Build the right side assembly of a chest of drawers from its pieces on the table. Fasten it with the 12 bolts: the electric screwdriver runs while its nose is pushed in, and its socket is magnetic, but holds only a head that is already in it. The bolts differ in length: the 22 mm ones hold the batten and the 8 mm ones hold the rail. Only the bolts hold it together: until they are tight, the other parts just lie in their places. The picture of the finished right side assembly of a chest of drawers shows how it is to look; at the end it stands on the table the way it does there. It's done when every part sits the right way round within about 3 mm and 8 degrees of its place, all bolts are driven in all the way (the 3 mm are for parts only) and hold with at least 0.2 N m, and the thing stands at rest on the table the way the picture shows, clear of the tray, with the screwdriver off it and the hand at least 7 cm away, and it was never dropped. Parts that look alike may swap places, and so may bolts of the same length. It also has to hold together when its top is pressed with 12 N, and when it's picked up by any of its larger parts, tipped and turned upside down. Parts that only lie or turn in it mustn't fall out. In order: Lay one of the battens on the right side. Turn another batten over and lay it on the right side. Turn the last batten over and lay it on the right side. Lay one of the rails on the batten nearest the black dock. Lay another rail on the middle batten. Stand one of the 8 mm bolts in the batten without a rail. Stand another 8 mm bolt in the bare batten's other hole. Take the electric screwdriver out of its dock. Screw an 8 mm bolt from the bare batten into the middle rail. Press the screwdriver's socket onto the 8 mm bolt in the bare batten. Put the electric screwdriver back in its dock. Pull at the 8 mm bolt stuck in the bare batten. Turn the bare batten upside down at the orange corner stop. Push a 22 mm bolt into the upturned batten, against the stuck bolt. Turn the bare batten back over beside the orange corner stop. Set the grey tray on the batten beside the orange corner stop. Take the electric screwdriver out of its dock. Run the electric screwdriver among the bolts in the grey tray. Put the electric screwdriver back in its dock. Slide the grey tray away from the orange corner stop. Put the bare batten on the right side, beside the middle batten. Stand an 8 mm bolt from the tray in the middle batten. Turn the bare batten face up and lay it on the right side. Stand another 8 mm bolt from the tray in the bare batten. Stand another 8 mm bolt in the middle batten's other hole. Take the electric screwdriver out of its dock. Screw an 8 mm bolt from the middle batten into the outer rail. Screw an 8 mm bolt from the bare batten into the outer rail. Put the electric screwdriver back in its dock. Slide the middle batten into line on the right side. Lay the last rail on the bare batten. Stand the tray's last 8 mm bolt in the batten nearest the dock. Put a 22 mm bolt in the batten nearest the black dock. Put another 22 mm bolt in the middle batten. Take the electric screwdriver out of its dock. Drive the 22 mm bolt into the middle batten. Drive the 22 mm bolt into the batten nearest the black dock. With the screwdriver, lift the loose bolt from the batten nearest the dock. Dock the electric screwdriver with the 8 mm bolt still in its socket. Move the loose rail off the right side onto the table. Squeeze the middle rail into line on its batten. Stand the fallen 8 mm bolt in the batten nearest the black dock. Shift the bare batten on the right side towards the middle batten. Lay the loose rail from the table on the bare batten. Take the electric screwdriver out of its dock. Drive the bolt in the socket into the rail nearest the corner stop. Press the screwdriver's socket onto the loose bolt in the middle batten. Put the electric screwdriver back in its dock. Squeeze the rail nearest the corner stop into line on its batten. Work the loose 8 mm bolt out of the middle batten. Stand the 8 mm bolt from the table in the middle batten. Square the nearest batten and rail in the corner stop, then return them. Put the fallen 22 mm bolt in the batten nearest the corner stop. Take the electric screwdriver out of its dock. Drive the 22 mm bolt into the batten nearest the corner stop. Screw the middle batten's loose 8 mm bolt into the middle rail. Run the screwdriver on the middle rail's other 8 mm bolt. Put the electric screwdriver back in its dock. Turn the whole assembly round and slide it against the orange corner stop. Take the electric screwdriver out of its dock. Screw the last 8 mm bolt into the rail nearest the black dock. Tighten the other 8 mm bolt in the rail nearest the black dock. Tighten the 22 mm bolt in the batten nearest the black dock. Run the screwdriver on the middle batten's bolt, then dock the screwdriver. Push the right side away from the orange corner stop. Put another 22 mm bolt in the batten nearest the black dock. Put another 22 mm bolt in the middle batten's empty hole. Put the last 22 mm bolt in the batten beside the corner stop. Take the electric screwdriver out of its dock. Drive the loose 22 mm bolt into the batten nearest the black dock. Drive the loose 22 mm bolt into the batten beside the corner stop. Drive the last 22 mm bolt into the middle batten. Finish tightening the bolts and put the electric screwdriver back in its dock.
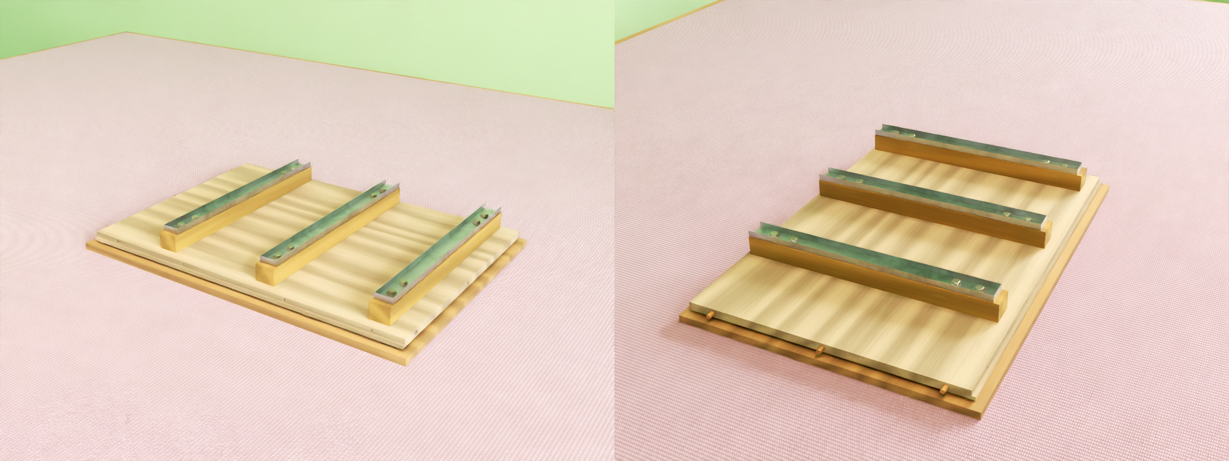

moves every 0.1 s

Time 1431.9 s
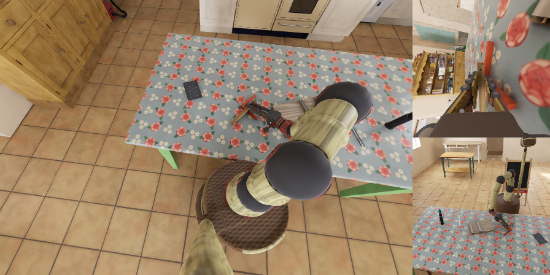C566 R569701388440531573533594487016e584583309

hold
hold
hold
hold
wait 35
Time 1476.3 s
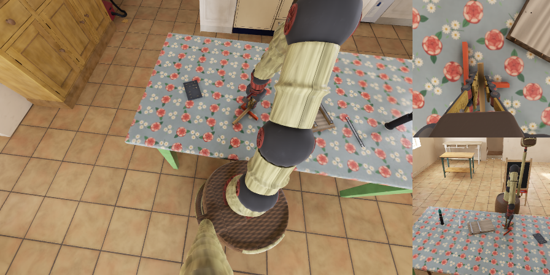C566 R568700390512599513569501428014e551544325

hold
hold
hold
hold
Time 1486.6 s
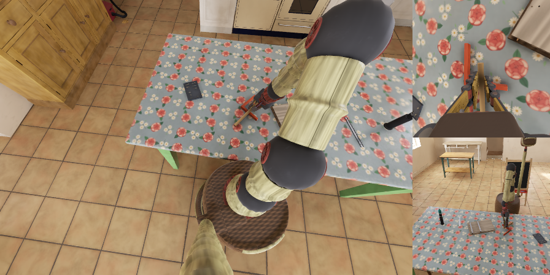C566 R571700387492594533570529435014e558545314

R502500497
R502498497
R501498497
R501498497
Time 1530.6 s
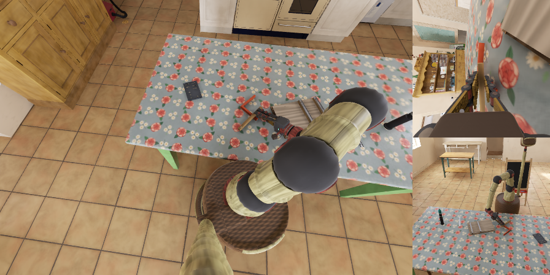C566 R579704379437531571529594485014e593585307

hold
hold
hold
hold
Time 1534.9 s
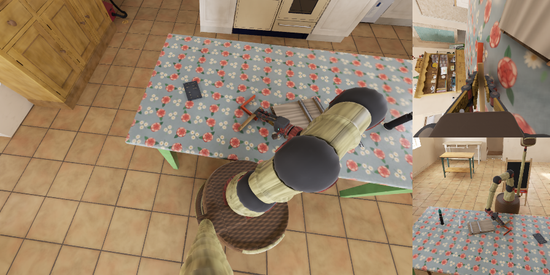C566 R579705379436531571527595483014e594585307

hold
hold
hold
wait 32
R500500499500500499505
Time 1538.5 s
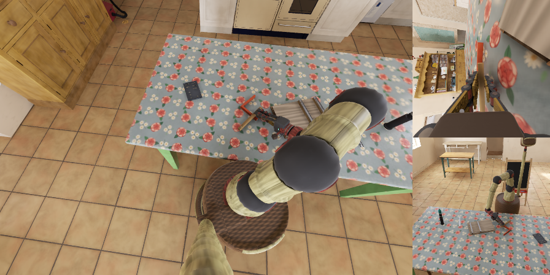C566 R579705379436531571527595483014e594585307

hold
R500500499500500500514
hold
hold
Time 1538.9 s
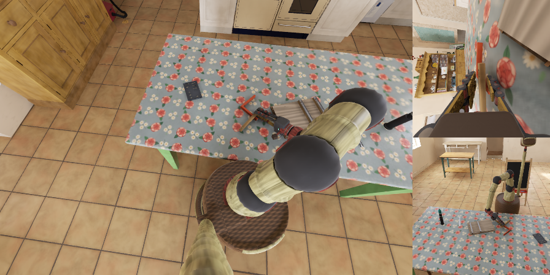C566 R579705379436531571527595483028e594586307

R499497499500500499489
hold
hold
hold
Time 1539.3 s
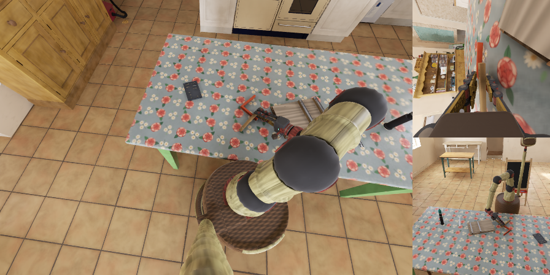C566 R579705379436531571528595483018e594585307

hold
hold
hold
R500499499500500500504
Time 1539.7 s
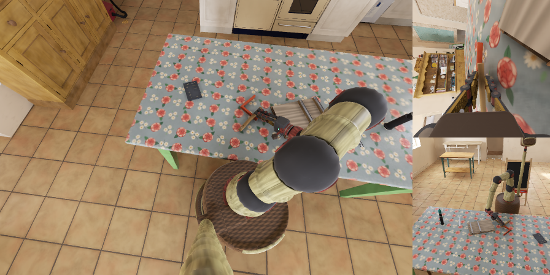C566 R579705379436531571528595483017e594585307

hold
R499498499500500500506
hold
hold
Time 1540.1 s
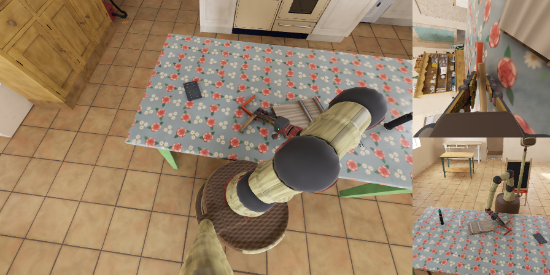C566 R578705379436531571528595483024e594585307

hold
hold
hold
R500499499501500500504
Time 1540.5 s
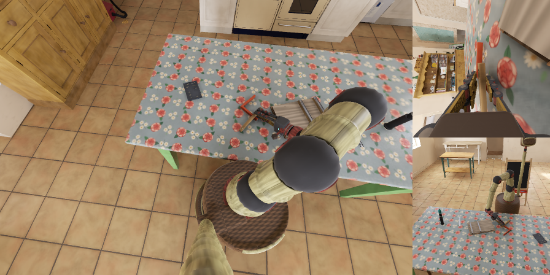C566 R578705379436531571528595483023e594585307

hold
R500498499500500500500
hold
hold
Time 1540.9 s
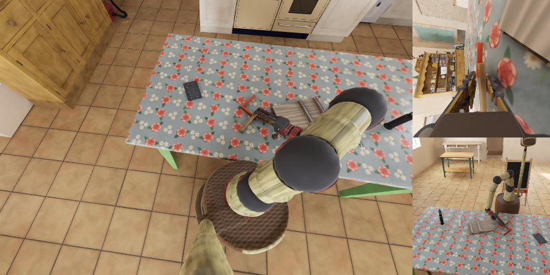C566 R579705379436531571528595483027e594585307

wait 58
R499498498
R500498497
R502497497
R503497496
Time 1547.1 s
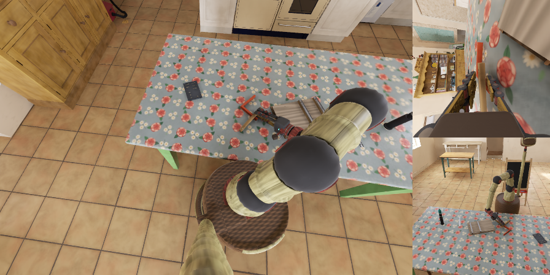C566 R579705379436531571528595483027e594585307

R504496495
R505496493
R505495493499500499500
R504496492498500498500
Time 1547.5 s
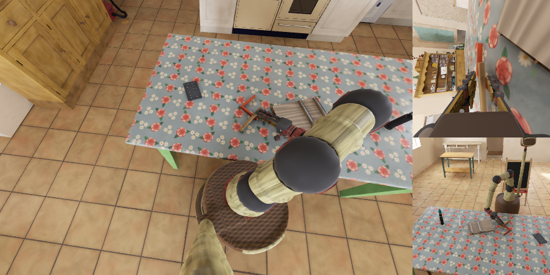C566 R581704377437532571528594483027e595584305

R503495491496500496500
R502495489493500494500
R500494487489500490500
R498494486485500486503
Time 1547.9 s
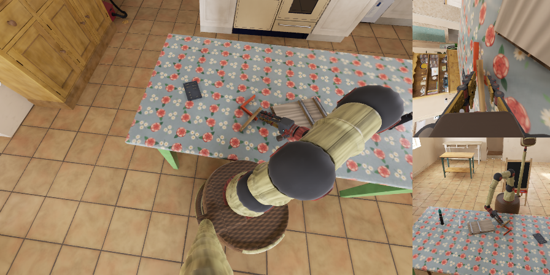C566 R582703372440544567536589473027e590576301

R495493487483500484500
R491493489482500483500
R488492493481501482500
R485491495480501481500
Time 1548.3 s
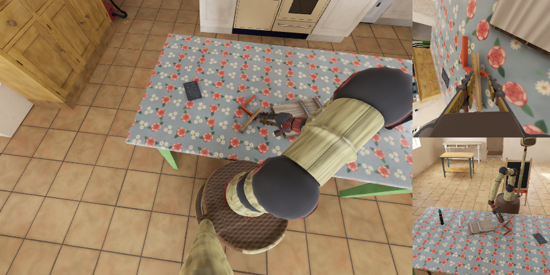C566 R580700368456573553556568452030e573558296

R482490497480502481500
R480490498481503481500
R481490500483502483500
R483492501486502486500
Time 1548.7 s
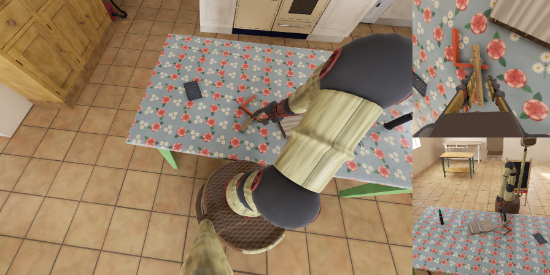C566 R573696368481593532568536436030e559544296

R486494501487502488500
R487495500488502490500
R487495499489502490500e488488524
R488495498490502490500
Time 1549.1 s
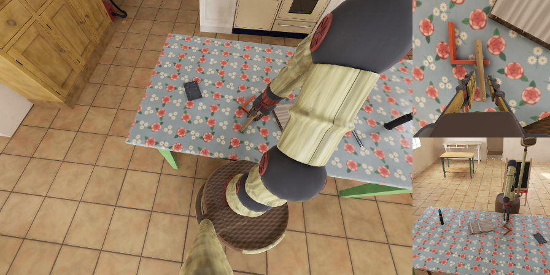C566 R566695368498599515570513430030e553538304

R491495500492501492500
R494498498494501495500
R497497499498501497500
hold
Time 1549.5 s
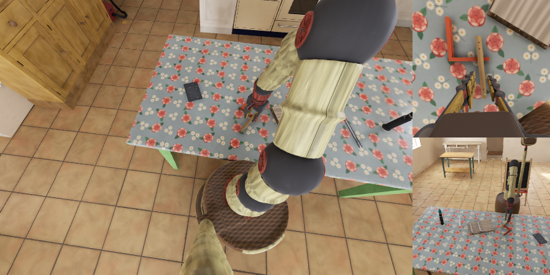C566 R564695368507600507570501428030e549538307

R500498499500500500500
hold
hold
hold
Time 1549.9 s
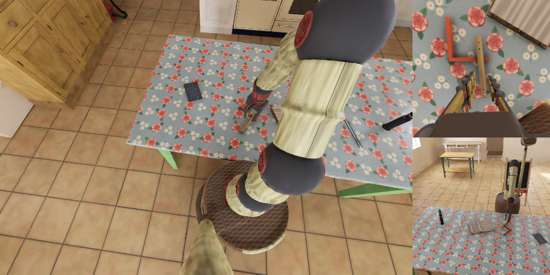C566 R563695368507600507570500428030e549538308

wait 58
R500499499500500500497
R499500498
R498502496500499500500
R497505495500498500500
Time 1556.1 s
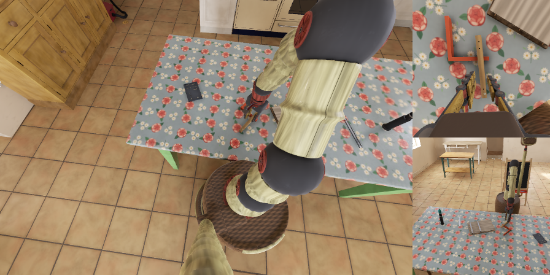C566 R563696368507600507570500428030e549538308

R497507494500498500507
R496509492500498500500
R496510492500497500500
R496510493
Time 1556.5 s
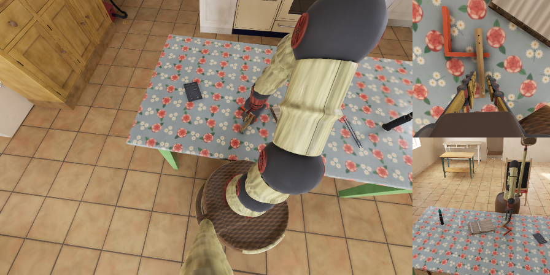C566 R562700365506600507572500431027e549540310

R497508495500498500500
R499506497
R500505499
R500505499
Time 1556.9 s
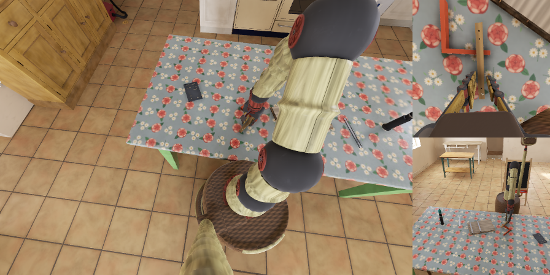C566 R561703364506600507574500432027e549542312

R500505499
R500504499
R500502499
R500501500
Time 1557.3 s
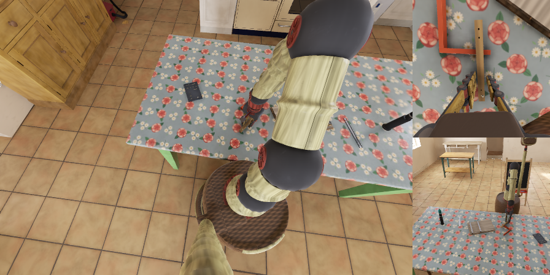C566 R561706364506600507574500432027e549543314

hold
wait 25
R500498499500500500496
hold
hold
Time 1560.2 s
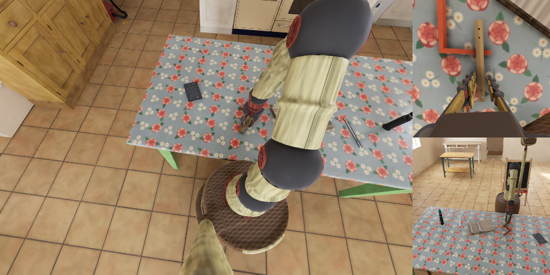C566 R561706364506600507574500432027e549543315

R499499499501500500506
hold
R500499499500500500500
R500498499
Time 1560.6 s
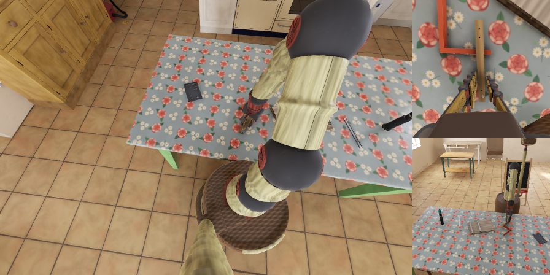C566 R561706364506600508574500432023e549543315

R500498499500500500497
hold
hold
hold
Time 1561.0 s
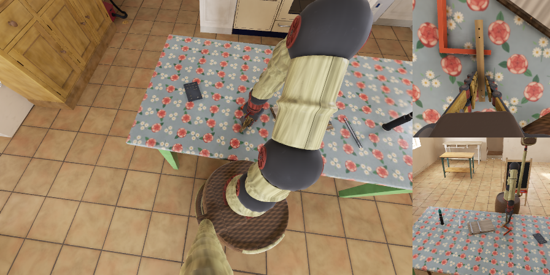C566 R561706364506600507574500432020e549543314

hold
hold
R500499499500500500496
hold
hold
R500498499500500500506
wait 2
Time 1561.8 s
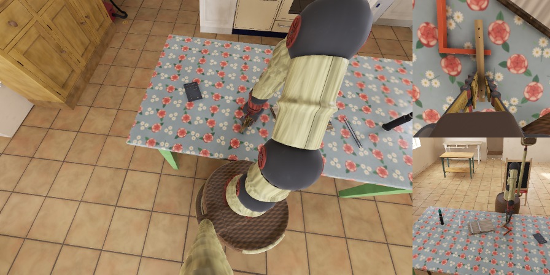C566 R561706364506600507574500432017e549543314

R500498499500500500504
hold
hold
hold
hold
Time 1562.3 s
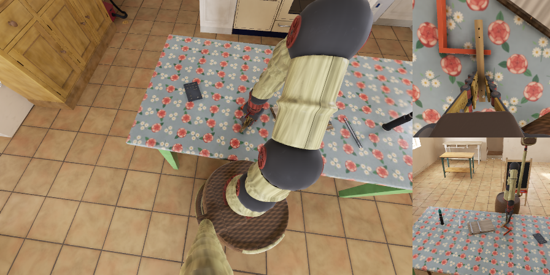C566 R561706364506600507574500432017e549543314

hold
hold
hold
R500499499500500500490
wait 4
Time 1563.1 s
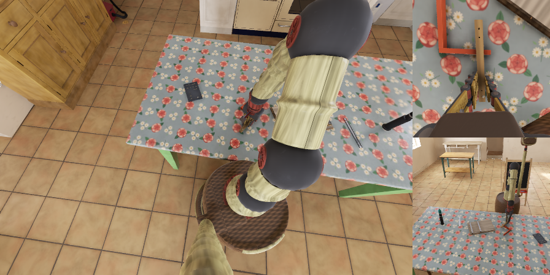C566 R561707364506600507574500432016e549543315

hold
hold
hold
hold
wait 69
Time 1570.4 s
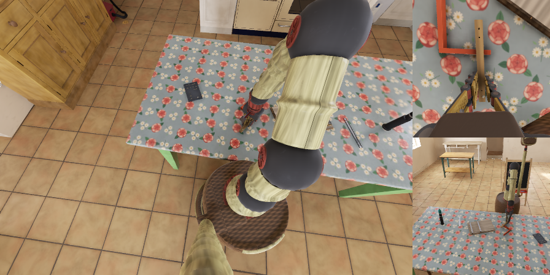C566 R561707364506600507574500432016e549543315

R500498499501500500500
R499498499
R499498499501500499500
R499498499
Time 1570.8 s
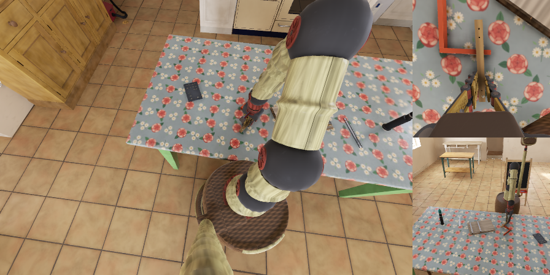C566 R561706364507599508574500432016e549543314

R499497499502500499500
R499497499502500498500
R498498499502501498500
R497498500
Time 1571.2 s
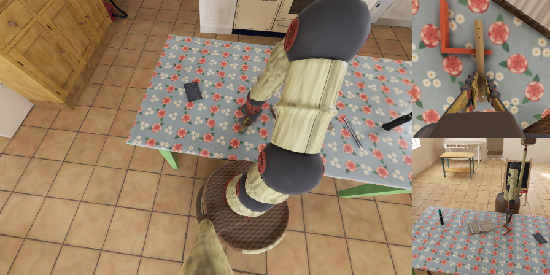C566 R560706364509599510573501432016e548543313

R497497501501501499500
R497497502501500498500
R497498503502500499500
R497498504
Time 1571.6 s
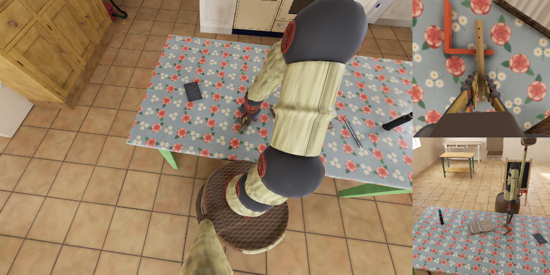C566 R559706366511599512573501431016e547543312

R497498505501501500500
R497498506
R496499506
R496499506
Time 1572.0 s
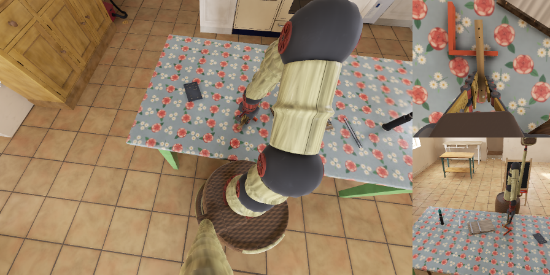C566 R558706368511599512572501431016e546544313

R496499506
R495499506500501500500
R495498505
R496498505
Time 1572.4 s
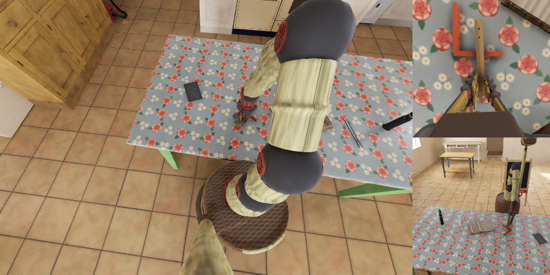C566 R555706371511599512572500430016e545545314

R497498506
R496498506500501500500
R496498506
R496499506
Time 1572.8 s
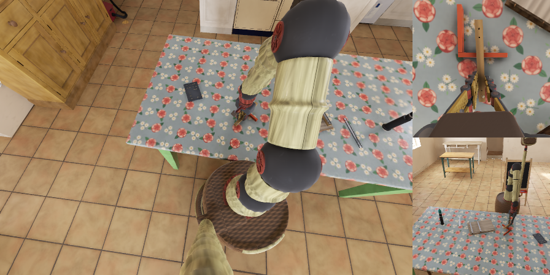C566 R554705374511599512571500430016e544545316

R496499506
R496499505
R496498505501501500500
R496498506
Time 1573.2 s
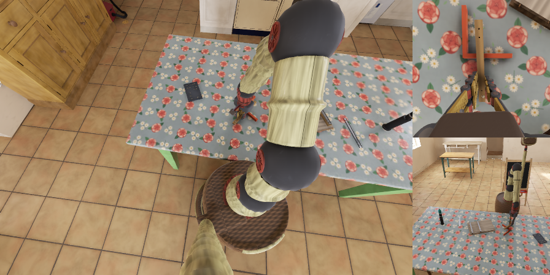C566 R552706377511599512570501429016e543546317

R496498507500501500500
R496499507
R496498506
R496498505
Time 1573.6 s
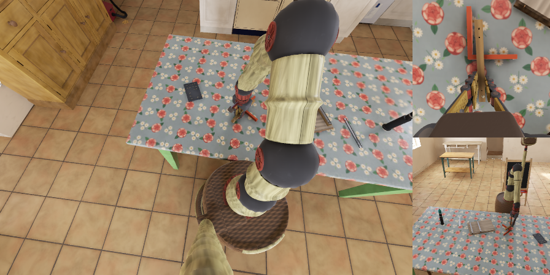C566 R550706380511599512570500429016e542547319

R496497506
R496498506500501500500
R495498506
R495498505
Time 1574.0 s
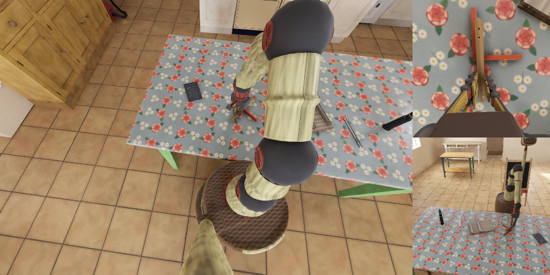C566 R549705382512599511569500428016e541548320

R495498505501501500500
R496498505
R496499506
R497499506
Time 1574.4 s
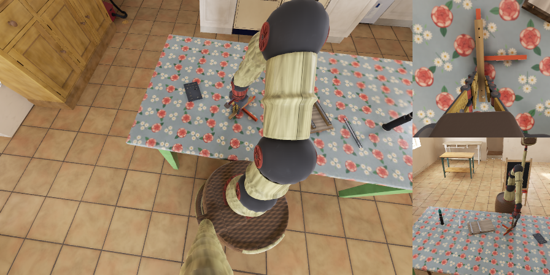C566 R546705385512599512569501427016e540548321

R497499505
R497499505500501500500
R496499505
R496499505
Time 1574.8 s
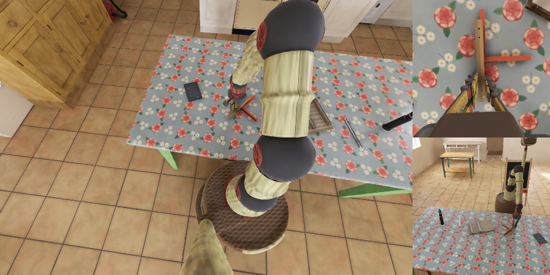C566 R545705388512599511568500427016e539549323

R497498504
R498498503
R498498502
R499498502
